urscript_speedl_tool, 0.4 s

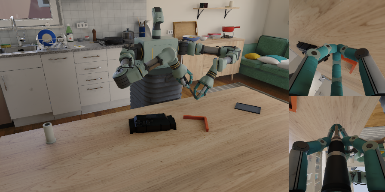R 257 444 1162, 53 81 24, 10 -34 93, 23, tips 0 -21 146, 18 9 145, -16 8 144. L 332 547 1194, -53 81 -24, 74 58 34, 0, tips 0 7 147, 5 -3 146, -5 -3 146. Base. Camera 625, 0 41 91, 100 1 0

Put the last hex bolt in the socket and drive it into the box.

speedl(in_tool([0.009, -0.006, 0.006, 0.00, 0.00, 0.00]), a=5) # right
rq_move(240) # right
set_thumb([0.000, 0.000, 0.000]) # right
set_index([0.000, 0.000, 0.000]) # right
set_middle([0.000, 0.000, 0.000]) # right
speedl(in_tool([0.000, 0.000, 0.000, 0.00, 0.00, 0.00]), a=5) # left
rq_move(229) # left
set_thumb([0.000, 0.000, 0.000]) # left
set_index([0.000, 0.000, 0.000]) # left
set_middle([0.000, 0.000, 0.000]) # left
set_base([0.000, 0.000, 0.000])
